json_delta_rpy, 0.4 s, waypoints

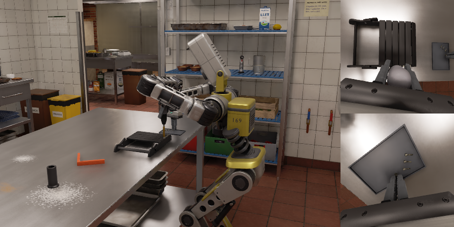R 422 -265 19, -1 -2 -100, 95 -32 0, 4. L 370 19 175, 42 -7 -91, -16 -99 0, 34. Base. Camera -442 1716 653, 40 -89 -24, -91 -41 -1

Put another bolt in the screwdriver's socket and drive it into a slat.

{"right": {"position": {"x": 5.0, "y": 12.3, "z": -0.8}, "grip": 0.06}, "left": {"position": {"x": -0.2, "y": 0.0, "z": 1.1}, "grip": 0.22}}
